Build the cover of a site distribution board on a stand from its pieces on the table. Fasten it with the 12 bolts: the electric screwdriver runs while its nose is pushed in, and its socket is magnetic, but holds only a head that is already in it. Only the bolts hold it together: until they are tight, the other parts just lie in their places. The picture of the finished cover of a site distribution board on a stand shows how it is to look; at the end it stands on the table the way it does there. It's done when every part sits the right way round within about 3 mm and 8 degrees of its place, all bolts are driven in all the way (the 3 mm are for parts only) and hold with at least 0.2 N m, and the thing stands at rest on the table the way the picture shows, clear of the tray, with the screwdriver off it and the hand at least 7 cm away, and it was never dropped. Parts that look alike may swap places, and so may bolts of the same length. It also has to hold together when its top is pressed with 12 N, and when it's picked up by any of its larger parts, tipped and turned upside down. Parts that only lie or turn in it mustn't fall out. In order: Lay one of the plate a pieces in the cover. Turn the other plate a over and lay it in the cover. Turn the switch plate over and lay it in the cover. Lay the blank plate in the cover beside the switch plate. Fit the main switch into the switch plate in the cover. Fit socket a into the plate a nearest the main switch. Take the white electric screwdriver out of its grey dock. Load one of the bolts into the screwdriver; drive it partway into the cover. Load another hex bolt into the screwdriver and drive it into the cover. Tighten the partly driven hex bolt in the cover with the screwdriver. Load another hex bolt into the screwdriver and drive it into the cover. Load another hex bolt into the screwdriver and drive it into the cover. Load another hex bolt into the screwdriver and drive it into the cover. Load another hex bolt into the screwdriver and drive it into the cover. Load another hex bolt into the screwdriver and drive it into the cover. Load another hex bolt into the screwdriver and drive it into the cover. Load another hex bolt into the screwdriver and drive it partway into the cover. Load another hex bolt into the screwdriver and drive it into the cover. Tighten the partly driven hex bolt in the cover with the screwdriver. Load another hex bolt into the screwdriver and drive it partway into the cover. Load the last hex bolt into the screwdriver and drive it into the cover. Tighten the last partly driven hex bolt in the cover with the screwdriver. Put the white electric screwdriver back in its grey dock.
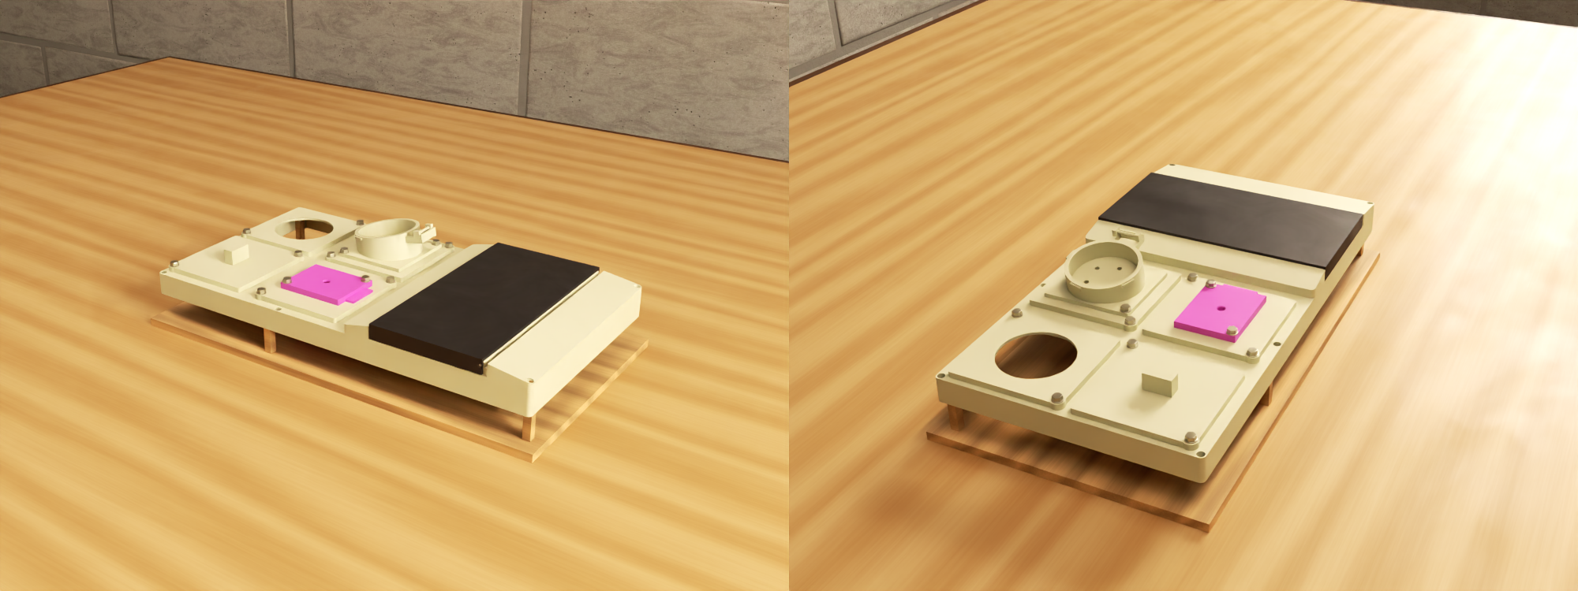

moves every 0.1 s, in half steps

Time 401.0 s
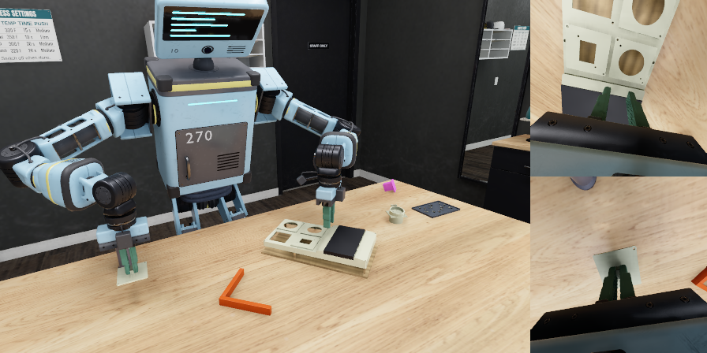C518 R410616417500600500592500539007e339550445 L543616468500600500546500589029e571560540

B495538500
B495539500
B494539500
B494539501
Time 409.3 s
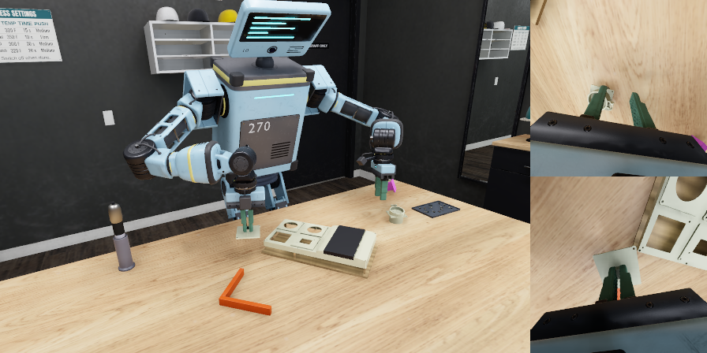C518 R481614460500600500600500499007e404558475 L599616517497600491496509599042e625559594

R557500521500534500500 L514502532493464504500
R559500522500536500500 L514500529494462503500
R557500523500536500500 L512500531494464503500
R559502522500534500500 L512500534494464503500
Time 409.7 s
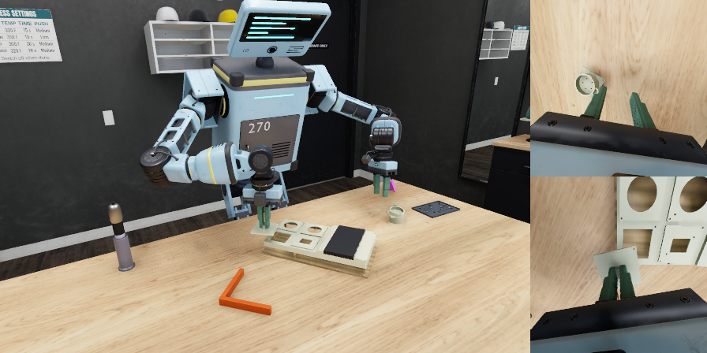C518 R493614464500600500596500473007e416564473 L602616524498599485469513594042e627557604

R560504521500532500500 L514500532494464503500
R553514517500528500500 L515502533494464503500
R539530511500520500500 L515502533494464503500
R521538506500512500500 L514502532493464504500
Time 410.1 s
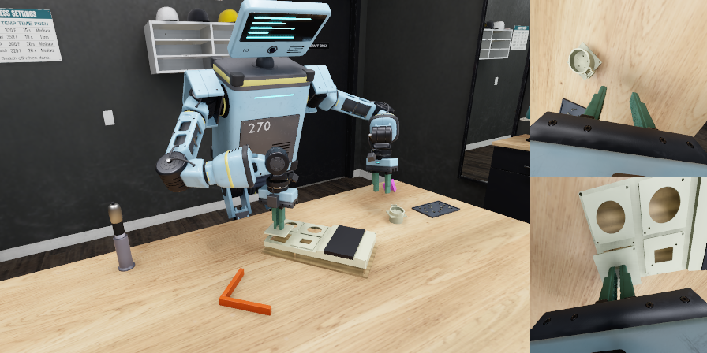C518 R504618468499600501590501456007e427569473 L605616531500598481444516581042e627552613

R509536503499506499500 L514500532493464504500
R501524501499502499500 L512498534494464503500
R499512501 L512498534494464503500
L512500534494464503500
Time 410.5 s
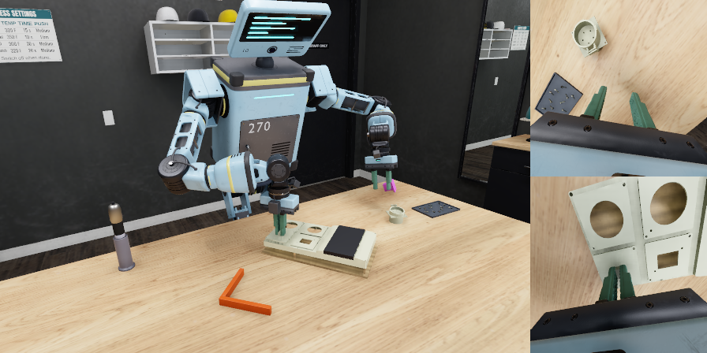C518 R504623468500600500589500454007e427571475 L608616538503597477424517562042e628546622

L515502533494464503500
L517502535494462503500
L515498533494464503500
L514498532493464504500
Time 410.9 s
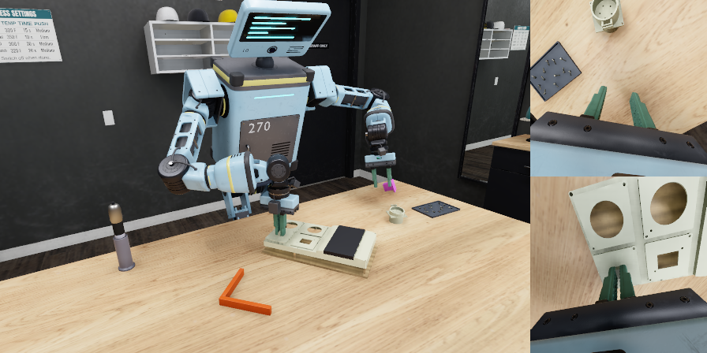C518 R504623468500600500589500454007e427571475 L611616545508596474409517538042e627538629

L515500533493464504500
L515502536494464503500
L517500535494464503500
L517498535494464503500
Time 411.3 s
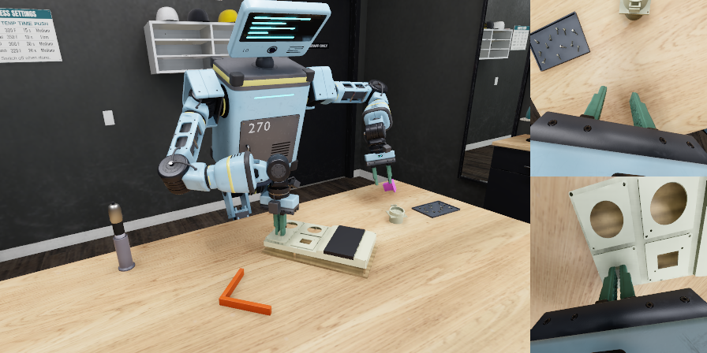C518 R504623468500600500589500454007e427571475 L615616553512595472402516511042e626529634

L515500536494464503500
L514500535494464503500
L515500533494462503500
L515500533494462503500
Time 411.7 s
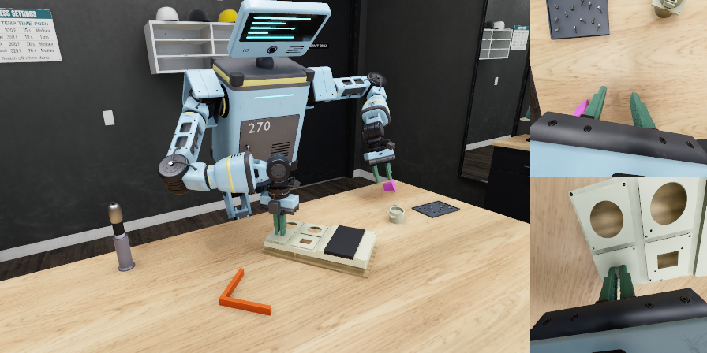C518 R504623468500600500589500454007e427571475 L618616560518595473402513483042e625521637

L515502533494464503500
L515502533494464503500
L514500532493464502500
L515498533494464503500
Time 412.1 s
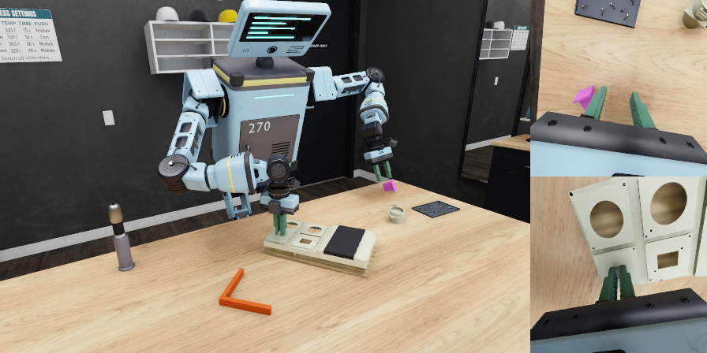C518 R504623468500600500589500455007e427571475 L621616568523594474410510457042e624515639

L517500535493464504500
L517500538494462503500
L515500536494462503500
L515500536494464503500
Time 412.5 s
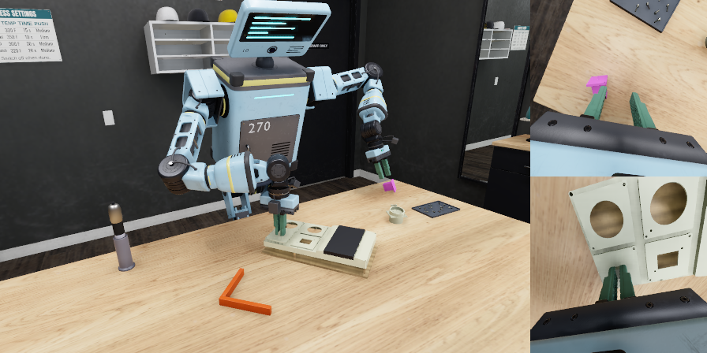C518 R504623468500600500589500455007e427571475 L625616575527593476425505433042e622510641

L515502536494464503500
L514508535494464503500
L514514532494466503500
L511522524496476502500
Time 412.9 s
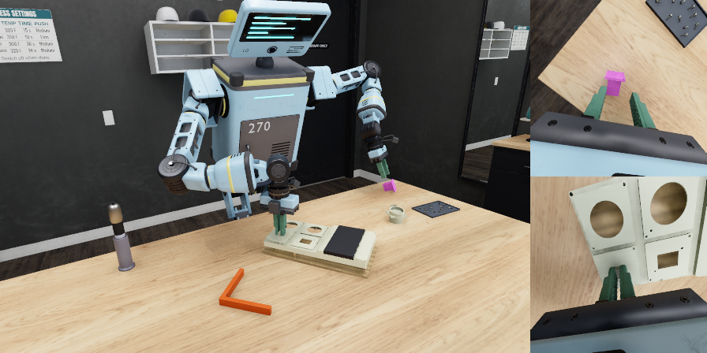C518 R504623468500600500589500455007e427571475 L628618582530593480445500417042e620508643

L505532513499488501500
L499528504500496500500
L499514501
hold
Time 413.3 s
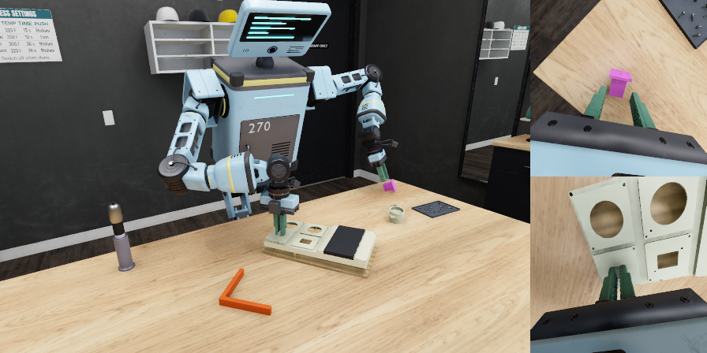C518 R504623468500600500589500454007e427571475 L628623583531593480447500415042e621512642

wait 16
L500502500
L504512498
R501504499 L508522497
L511528497
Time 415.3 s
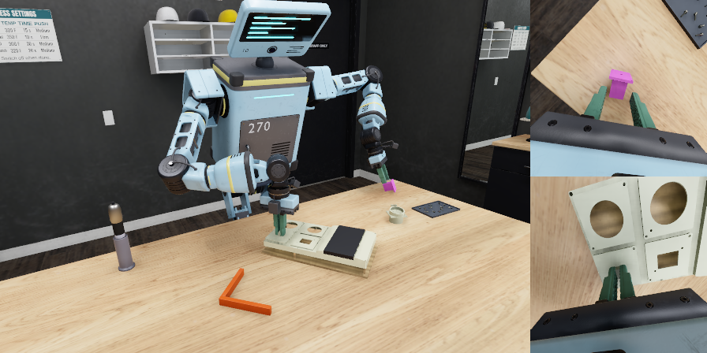C518 R504623468500600500589500454007e427571475 L629625583531593481447500415042e622514641

R500504500 L510528495
R499504501 L508526494
R499506501 L508524494
Re501494496 L507516496
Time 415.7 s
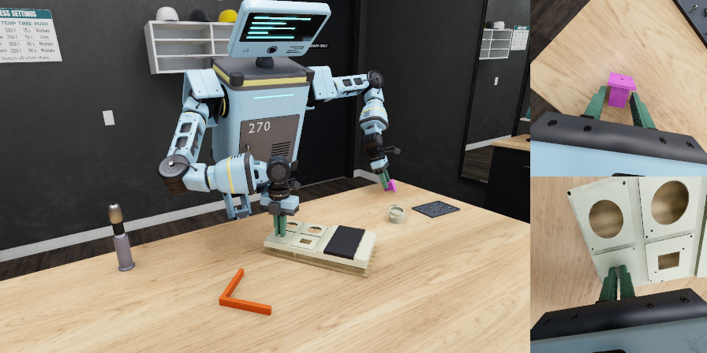C518 R504624468500600500589500454007e427572475 L631631582531593481447500415042e624519640

L504508498
hold
hold
L500500500500500500471
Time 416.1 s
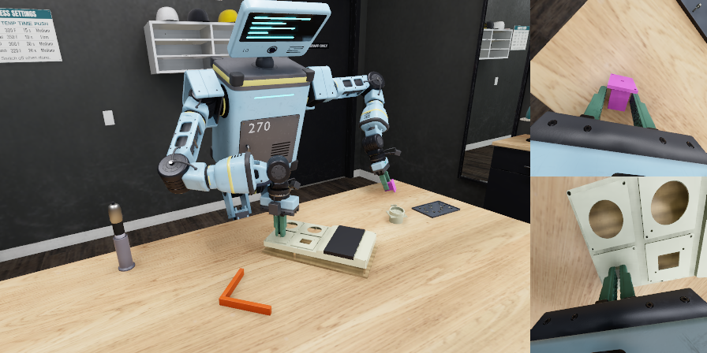C518 R504624468500600500589500454007e427571474 L631632582531593481447500415042e624520640

hold
hold
hold
hold
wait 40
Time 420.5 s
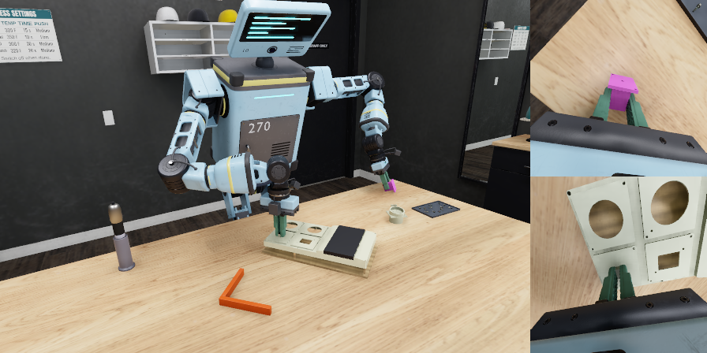C518 R504624468500600500589500454007e427571474 L631632582531593481447500415026e624520640

R500504500500500500514
R500504500500500500507
hold
hold
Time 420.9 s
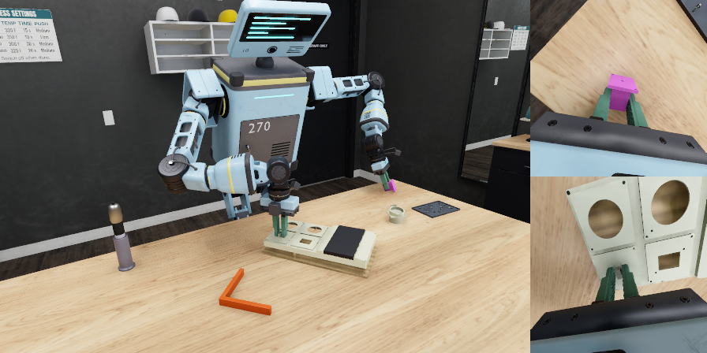C518 R504624468500600500589500454014e427571475 L631632582531593481447500415026e624520640

hold
R501490501 L500486500
R503472503503502500500 L500464500
R507458504508504494500 L493446490501506501500
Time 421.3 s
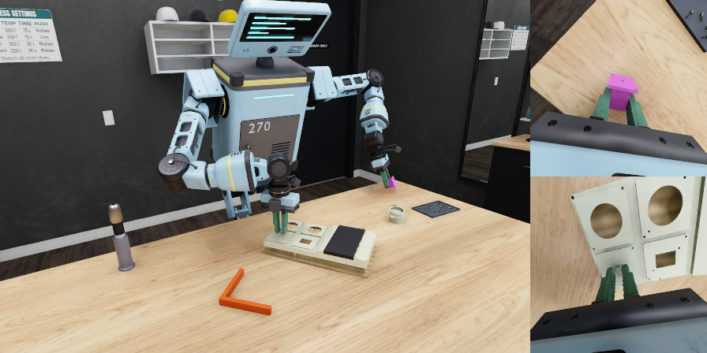C518 R505620468500600501589500454014e427570474 L631627582531593480447500415026e623517640

R513454504515506487500 L476438473504518501500
R520454502519510482500 L464442456506528503500
R523458505522512482500 L460456443507534504500
R524464506522512482500 L458466436509536505500
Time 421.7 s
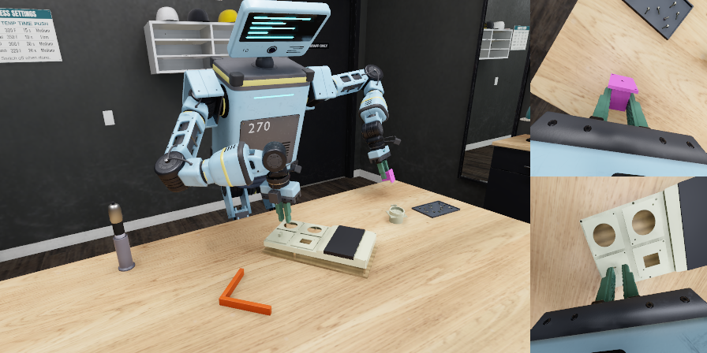C518 R509611469514598515585497447014e426569473 L624616572525595479430502428026e622513641

R527466503523512481538 L458466434507536504500
R527468503523512481500 L458466434509536503500
R527470506523510481500 L455468436509538503500
R526470508525510479500 L454470438507538504500
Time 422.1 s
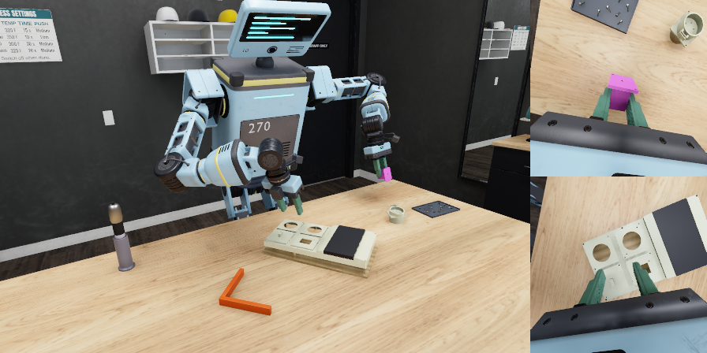C518 R515604470529591530579495439052e426570474 L614608558517596479413504451026e625521637

R523468505525512479500 L454470438507536504500
R523468502523512481500 L455470439507536504500
R524468503523512481500 L457470438507536504500
R527468506522512479500 L461470439507536504500e510566436
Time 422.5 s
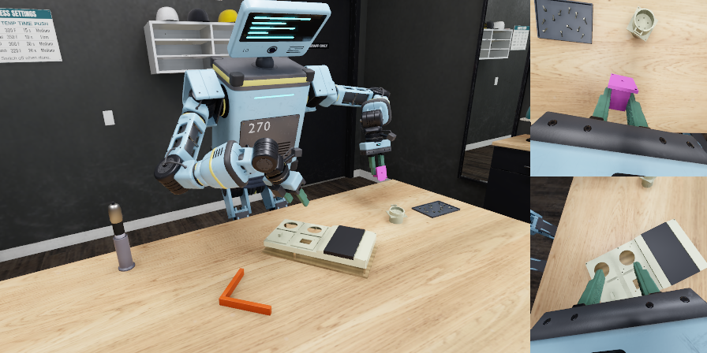C518 R520596471545579542573495432052e425572475 L605602545508598481403504476026e628536628

R526468505523512481500 L460468441509536503500
R526466505523512481500 L460466441509536503500
R527464506523512481500 L460466441507536504500
R526464505523512481500 L458466442507536504500
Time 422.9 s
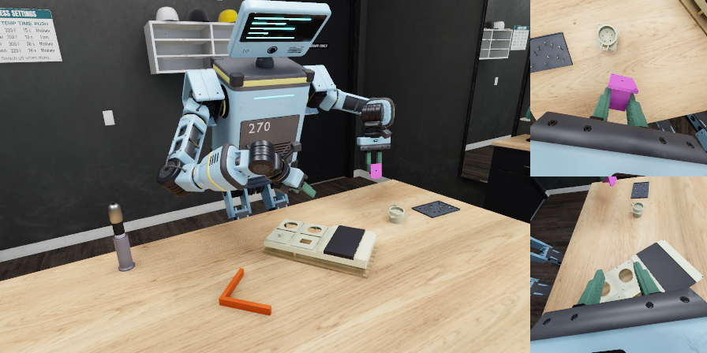C518 R526589472559563550566498425052e426575477 L596594532501599486400502504026e629549611

R526466502523512481500 L458466442507536504500
R526466502522512479500 L460466441509536503500
R524468503522512479500 L458468442509536503500e490504403
R523466502523512481500 L456468442507536504500e491482407
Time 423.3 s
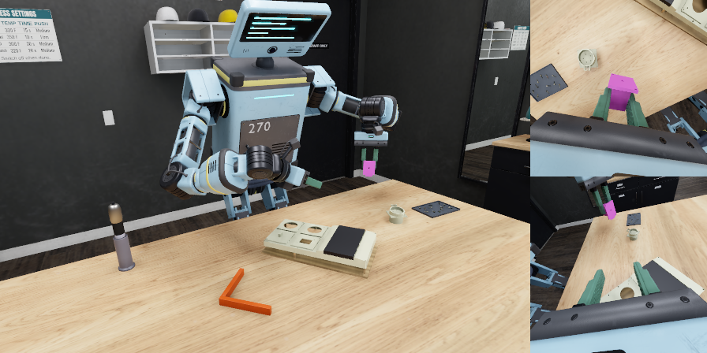C518 R531581473572545553558502419052e427578480 L587587519496600492405499531026e627553590

R523464505523512481500 L455468439507536504500e491466410
R523464505523512481500 L457468438507536504500e488456410
R521464501523512481500 L458468439507536504500e484450414
R523462499523512478500 L460466441507536504500e480448419
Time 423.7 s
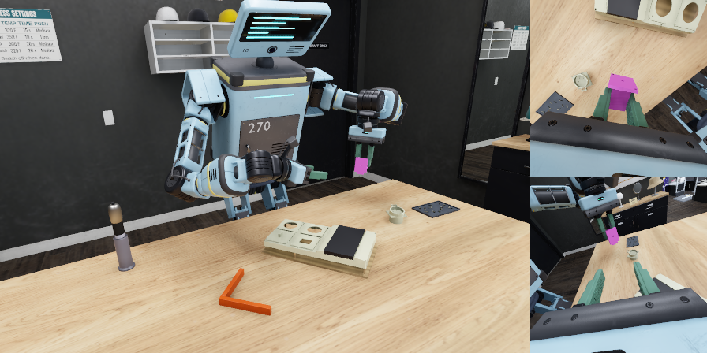C518 R536574473582525552552508415052e429583484 L577580506492600500417494555026e625545570

R525464499523512478500 L463464440507536504500e475452422
R530466503523510481500 L460464441507538504500e468448423
R534470504521510484500 L456464442507538504500e462442426
R540476510515508487500 L457464443507536504500e456444429
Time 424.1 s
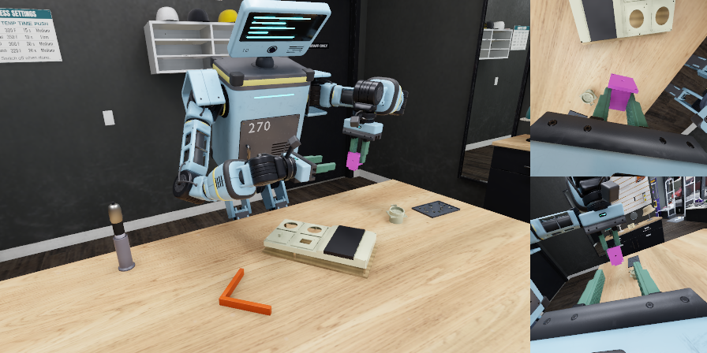C518 R542567474588505548547515413052e433587489 L568572493491599508436488576026e618533553

R544484517512506490500 L460468446507536504500e452448434
R542490520507504493500 L467470453506532503500
R535496519 L473474461504524504500e460464458
R523500513 L482486475503516503500
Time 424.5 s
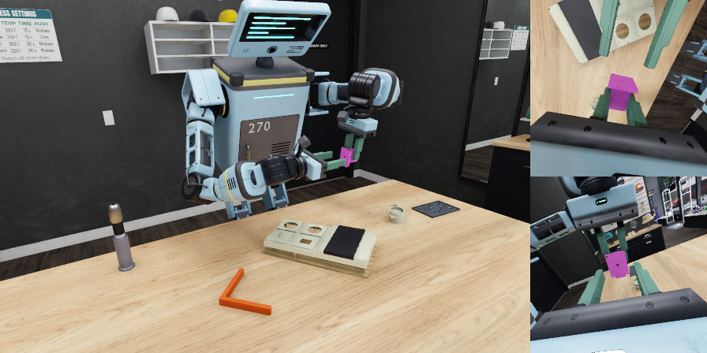C518 R551565477589499546546517413052e440590491 L562567484491598515453482587026e608524541

R509498505
L499500499
hold
hold
R500502500
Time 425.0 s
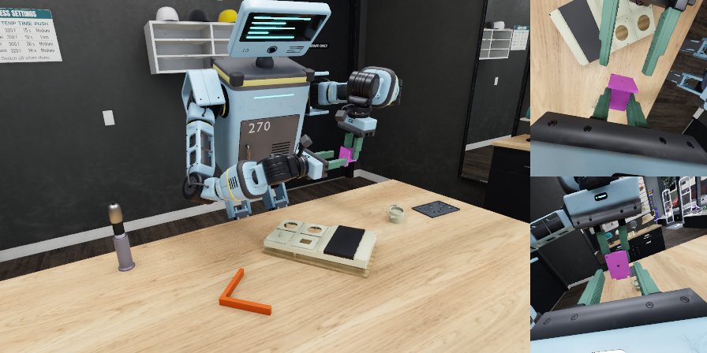C518 R551565478589499546546517413052e440590491 L561566483491598515455483587026e606523540

hold
hold
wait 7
R506500503
R514500508499500501500
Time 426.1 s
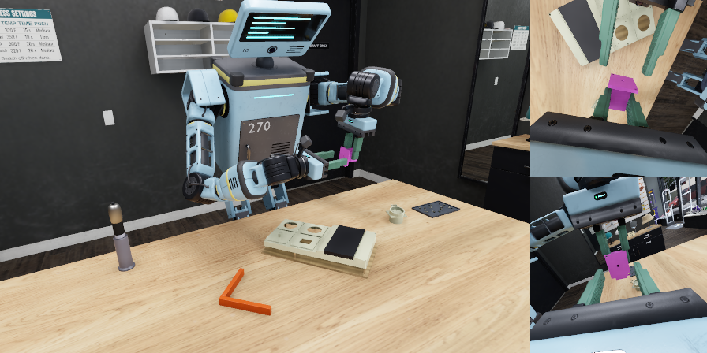C518 R552565478589499546546517413052e441590491 L561567483491598515455482587026e607523540

R520500511
R519498509
R513498507
R507498504
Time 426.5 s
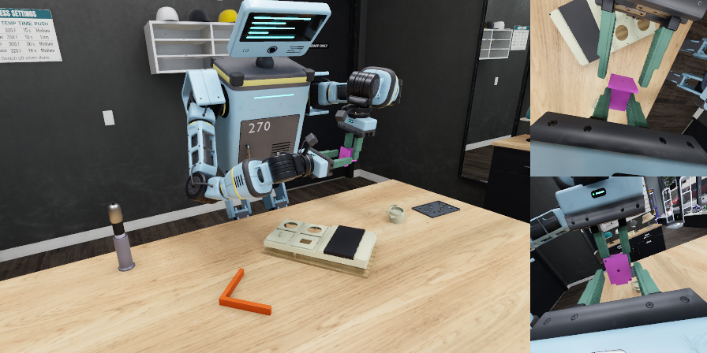C518 R555565480589500546546517413052e443589491 L561567484491598515455482587026e607523540

R504500501
hold
hold
R500500500499500501474
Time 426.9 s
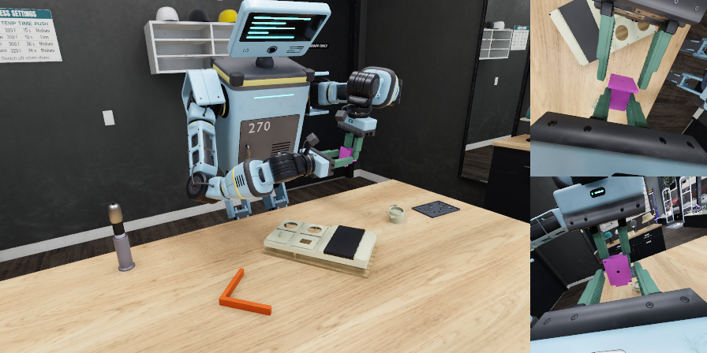C518 R556565480589500546545517413052e444589491 L561567483491598515455482587026e606523540

hold
hold
hold
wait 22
L500500500500500500516
